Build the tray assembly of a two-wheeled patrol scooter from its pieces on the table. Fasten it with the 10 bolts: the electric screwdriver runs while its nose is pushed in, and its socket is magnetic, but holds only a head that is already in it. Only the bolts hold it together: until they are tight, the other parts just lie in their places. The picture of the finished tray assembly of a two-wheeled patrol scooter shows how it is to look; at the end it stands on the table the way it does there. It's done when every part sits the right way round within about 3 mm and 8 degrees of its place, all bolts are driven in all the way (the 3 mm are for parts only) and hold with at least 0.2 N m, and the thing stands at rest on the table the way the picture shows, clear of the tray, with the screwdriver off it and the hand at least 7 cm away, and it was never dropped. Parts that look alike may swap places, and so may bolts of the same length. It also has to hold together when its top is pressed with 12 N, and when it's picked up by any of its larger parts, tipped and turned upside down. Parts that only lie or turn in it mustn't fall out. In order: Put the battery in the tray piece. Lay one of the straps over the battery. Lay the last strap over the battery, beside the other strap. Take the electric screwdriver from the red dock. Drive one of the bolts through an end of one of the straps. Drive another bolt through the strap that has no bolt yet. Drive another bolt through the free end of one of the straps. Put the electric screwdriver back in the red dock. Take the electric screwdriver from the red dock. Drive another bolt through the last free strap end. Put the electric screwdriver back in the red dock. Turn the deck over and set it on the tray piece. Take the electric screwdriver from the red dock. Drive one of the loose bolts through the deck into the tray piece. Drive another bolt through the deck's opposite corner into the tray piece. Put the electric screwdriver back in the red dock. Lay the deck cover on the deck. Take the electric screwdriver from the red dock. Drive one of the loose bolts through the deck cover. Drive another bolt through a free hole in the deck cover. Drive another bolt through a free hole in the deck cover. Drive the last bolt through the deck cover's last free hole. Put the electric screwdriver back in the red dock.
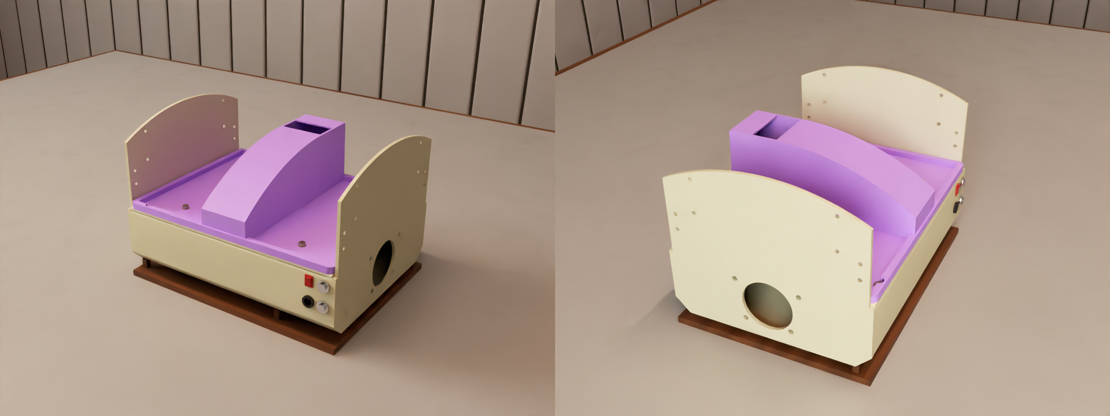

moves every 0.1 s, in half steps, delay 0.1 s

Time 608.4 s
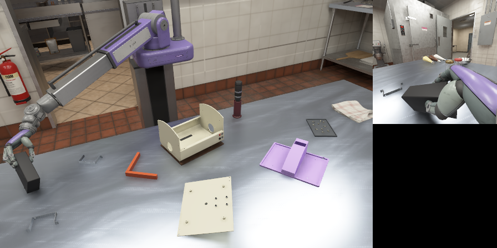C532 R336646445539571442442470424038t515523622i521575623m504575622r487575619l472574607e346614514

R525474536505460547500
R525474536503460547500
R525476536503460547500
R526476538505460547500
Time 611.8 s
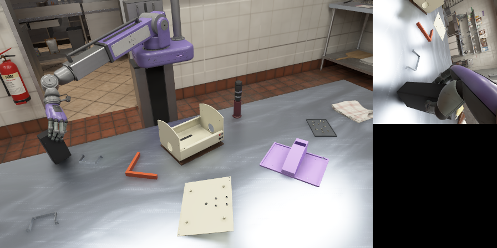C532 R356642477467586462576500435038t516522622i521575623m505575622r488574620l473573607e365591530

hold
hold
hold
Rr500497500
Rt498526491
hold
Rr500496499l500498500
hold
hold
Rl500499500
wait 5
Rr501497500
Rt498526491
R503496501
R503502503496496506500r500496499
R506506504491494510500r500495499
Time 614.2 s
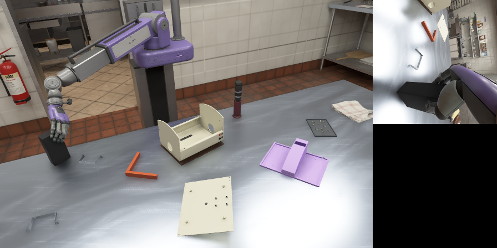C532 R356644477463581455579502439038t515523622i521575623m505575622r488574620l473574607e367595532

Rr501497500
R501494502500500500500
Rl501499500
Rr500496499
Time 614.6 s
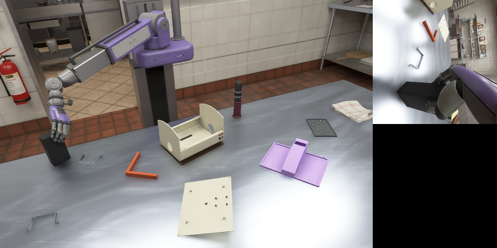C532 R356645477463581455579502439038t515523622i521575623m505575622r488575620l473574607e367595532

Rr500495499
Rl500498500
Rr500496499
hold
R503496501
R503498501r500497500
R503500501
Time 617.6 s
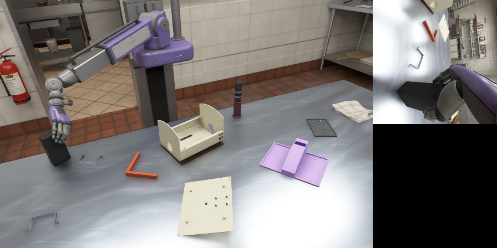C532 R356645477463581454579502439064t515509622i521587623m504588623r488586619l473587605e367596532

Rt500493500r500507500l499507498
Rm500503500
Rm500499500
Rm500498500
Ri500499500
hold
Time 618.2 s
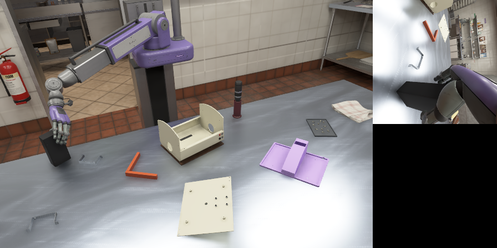C532 R356645477463581454579502439077t515502622i521592622m504594623r488593619l472593603e367596532

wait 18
R503498501
R503494503
R506490506
R508484510
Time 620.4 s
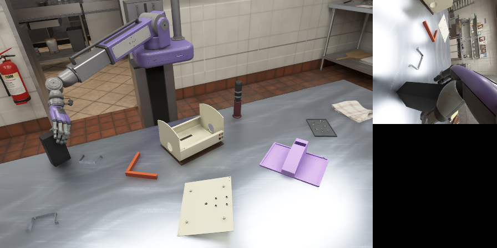C532 R357644477463581454579502439077t515502622i521592622m504594623r488593619l472593603e368595533

R508480512
R511478513
R511476513
R511474513
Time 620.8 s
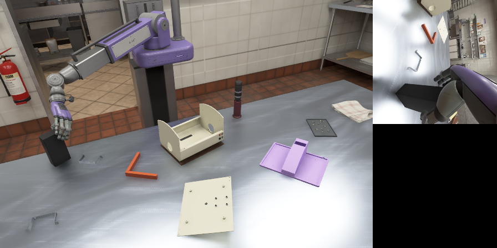C532 R359640480463581454579502439077t515502622i521592622m504594623r488593619l472593603e370591535

R511474513
R511476515t500501500i500499500m500499500r500499500l500499500
R511478513501500497500t500498500i500503500m500502500r500503500l500502499
R508478510502504493500t500494500i500506499m500506500r500506500l500504498
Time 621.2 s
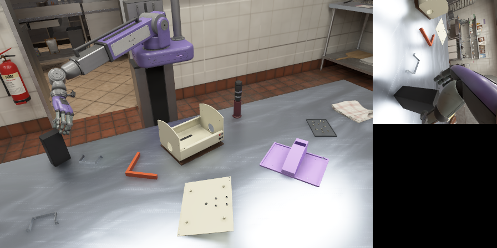C532 R361635483463581455579502439077t515502622i521593622m504593623r488594619l472593602e371587538

R500480506502510482500t500491500i500509498m500509500r500509500l500506497
R493482504503516472500t500490500i500508498m500510500r500507501l500507497
R486486503504522461500i500506498
R481488500504528454500m500503500r500502500
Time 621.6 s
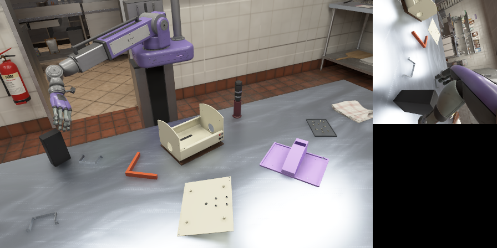C532 R360632484474588459571489431093t515491622i521602619m504604623r488603620l472601599e367585538

R476492498506530449500r500502499
R476492498505530447500r500502499
R476492498505530446500
R477492500505530446500
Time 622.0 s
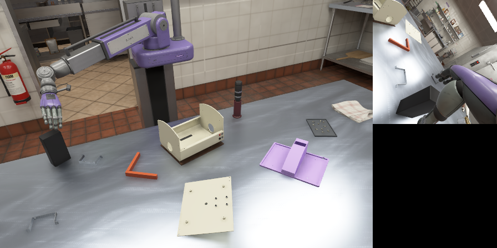C532 R356631483499594465548470417093t515490622i521604619m504605623r488605619l472602598e358587539

R474494498505532446500
R474494498505532447500
R477494500505532447500
R477496500505530447500
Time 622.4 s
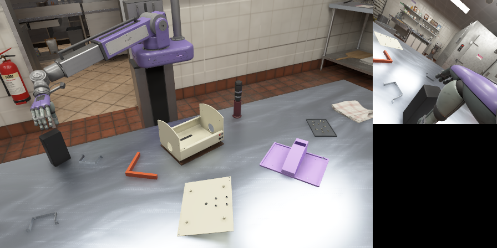C532 R352630483527590466515461409093t515490622i521604619m504605623r488605619l472602598e349591540

R477498501505530447500
R477498500505532447500
R477498501507532445500
R479502501507532445500
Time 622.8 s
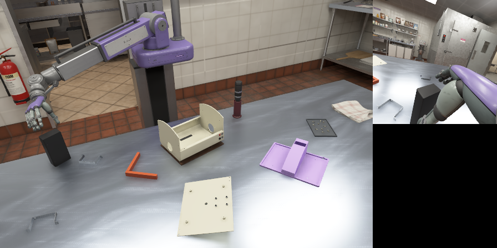C532 R348629483551576460480466408093t515490622i521604619m504605623r488605619l472602598e344597543

R481508500505530447500
R479514501505532447500
R480528503506530449500
R482546504505530452500
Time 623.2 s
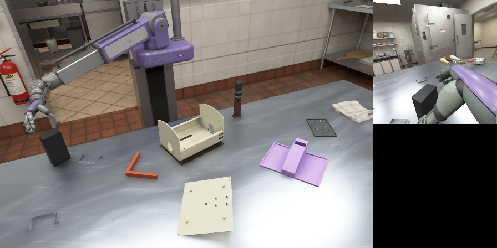C532 R344631482566556450451482415093t515490622i521604619m504605623r488605619l472602598e342605546

R486558503505526458500
R488566502503522465500
R492560503502514476500
R496548501502508487500
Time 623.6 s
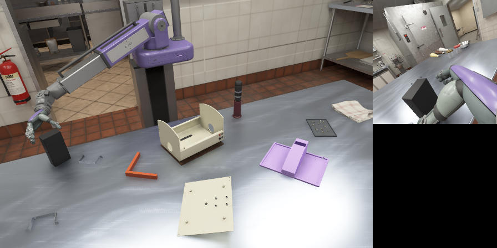C532 R342643483570540441436498423093t515490622i521604619m504605623r488605619l472602598e342618548

R500528500502504493500
hold
hold
R501498502
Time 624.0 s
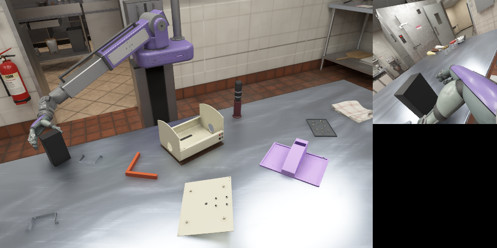C532 R341647483570538440435501424093t515490622i521604619m504605623r488605619l472602598e342622548

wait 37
R502498499
R502490499501500502500
R504476499501500504500
R505458496507500508500
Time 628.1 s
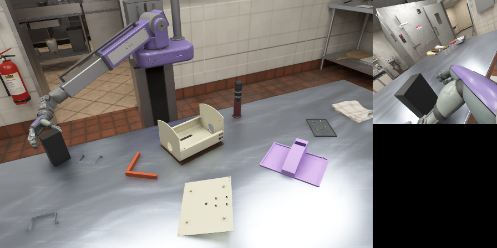C532 R342645482570539440435500424093t515490622i521604619m504605623r488605619l472602598e342620548

R508438493511500513500
R513428489518500521500
R518428485525500530500
R521438482531500536500
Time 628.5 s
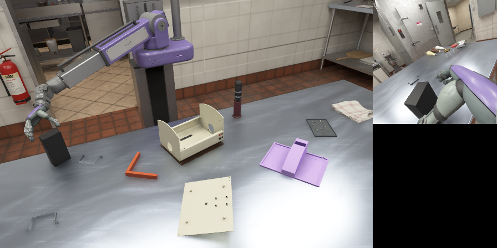C532 R343633480564555446435501424093t515490622i521604619m504605623r488605619l472602598e347602545

R523452482536500543500
R525466479537500547500
R526476478539500546500
R528486478539500546500
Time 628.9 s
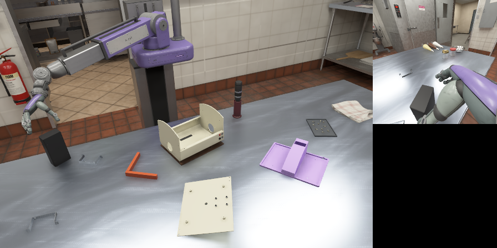C532 R347626477543583463434501425093t515490622i521604619m504605623r488605619l472602598e359584536

R530492477539500548500
R530496477539498548500
R530498477539498548500
R528502478541500547500
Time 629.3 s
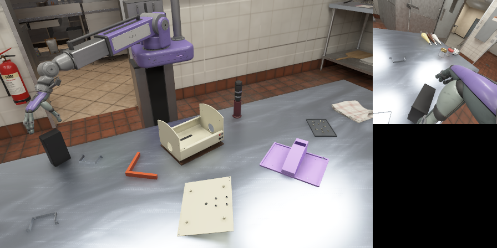C532 R352626473513598488435500424093t515490622i521604619m504605623r488605619l472602598e375575523

R528502476541500547500
R528502476539500548500
R530506477539500548500
R531510479541500547500
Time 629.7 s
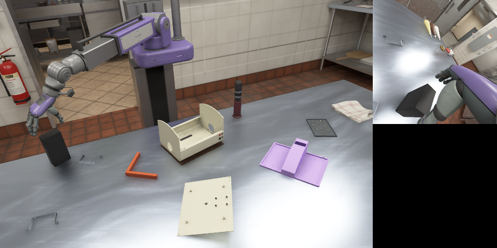C532 R356627469481597515434499424093t515490622i521604619m504605623r488605619l472602598e392575507

R528514478541500547500
R528520478541500547500
R526530478541500547500
R527542480541500547500
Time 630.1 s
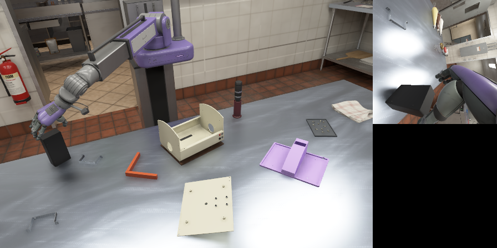C532 R361630465453578540435499424093t515490622i521604619m504605623r488605619l472602598e407584492

R525554481541500547500
R523564482538500542500
R520568483531500536500
R515562489524500528500
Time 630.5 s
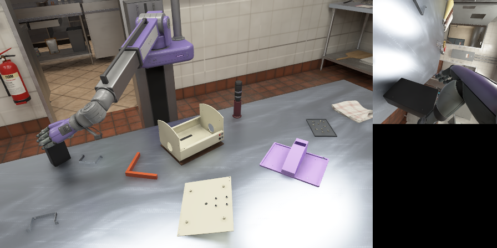C532 R364641462434549557435499424093t515490622i521604619m504605623r488605619l472602598e419606479

R511546494517500520500
R504528499510500511500
hold
R501502502
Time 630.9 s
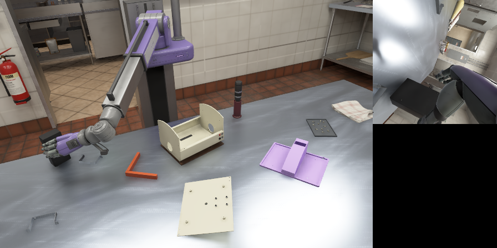C532 R365647461430537560435499424093t515490622i521604619m504605623r488605619l472602598e422617476

hold
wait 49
R499500503
R494502506
R487508513
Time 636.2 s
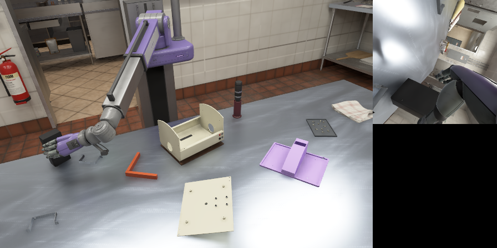C532 R365648461430538560435499424093t515490622i521604619m504605623r488605619l472602598e422617476

R476514523500502500500
R466520531
R465520533500502500500
R470516529
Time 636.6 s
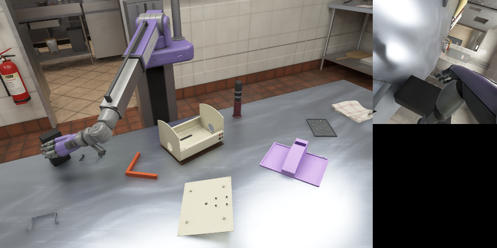C532 R360651466430537561434500425093t515490622i521604619m504605623r488605619l472602598e418619479

R476510523
R484508516
R492504509
hold
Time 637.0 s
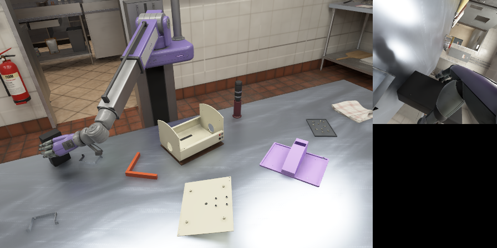C532 R356654470430537561434500425093t515490622i521604619m504605623r488605619l472602598e414622483

hold
hold
hold
hold
hold
hold
hold
R501498502
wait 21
Rt500503500i500497501m500497500r500497500l500498501
Rt500505500i500496502m500495500r500495500l500497502
Rr500495500
Rt500504500i500497501m500496500r500495500
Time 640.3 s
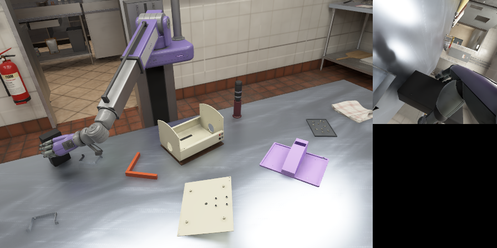C532 R356654470430537561434500425093t515493622i521601620m504602623r488602620l472600599e414622484

Rt500504500i500496501m500496500r500495500l500497501
Rt500504500i500496501m500496500r500495500l500497502
Rt500504500i500496501m500496500r500496500l500498501
Rt500504500i500499501m500496500r500496500l500503499
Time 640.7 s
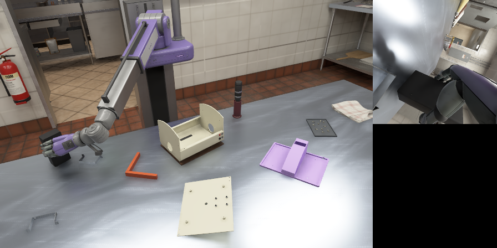C532 R356654470430537561434500425082t515499622i521595621m504596623r488594620l472597601e414622483

Rt500504500i500499500m500495500r500495500l500504498
Rt500504500i500497501m500496500r499500500
Rt500504500m499500500r500501500
Rt500504500m500501500
Rt500503500i500503499
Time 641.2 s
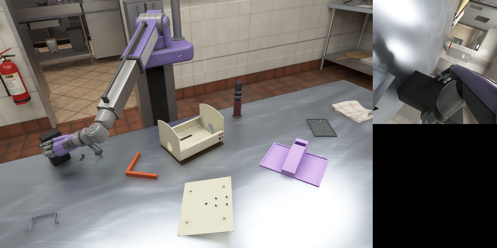C532 R356654470430537561434500425076t515503622i521594622m504593623r487594619l472601599e414622483

Rt500503500
Rt500506500i499495501m500498500r500499500
Rt501517499i499488502m500494500r500497500l500499500
Rt502527497i499483502m500491500r500496501l500499501
Ri500485502r500495501l499500500
Rm500492500l500501500
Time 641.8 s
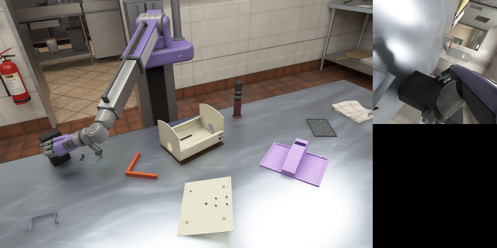C532 R356654470430537561434500425071t515507622i521593622m504593623r488593620l472600599e414622483

Rr500497500
Rl500499500
hold
Rt501526496r500496500l499500500
Rl500501500
hold
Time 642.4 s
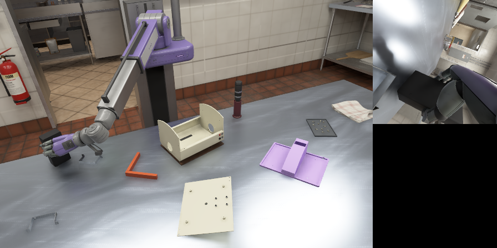C532 R356654470430538561434500425071t515507622i521593622m504593623r488593619l471600599e414622483

Rr500495500
hold
Rl500499501
Rr500494501
hold
Rl500499501
Rr500496500
hold
Rl500499501
R501496502r500495501
R501492502
R501486502l500499501
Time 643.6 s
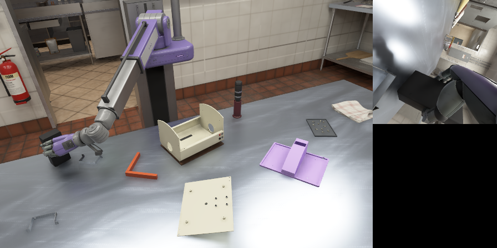C532 R356654470430538561434500425071t515507622i521593622m504593623r487593619l472598600e414622484

R501478502r500496500
R501472502t498526496r500497500
R503468501l500499501
R504468501t496526496r501496500
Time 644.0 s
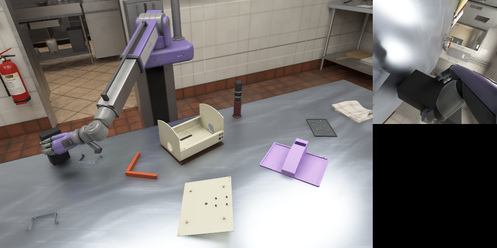C532 R356650470430538561434500425071t518507622i521593622m504592623r487592620l472597601e414618484

R509472501497502499500
R516476503495502497500l500499501
R525480504495502497500
R534482505494500494500t496526496
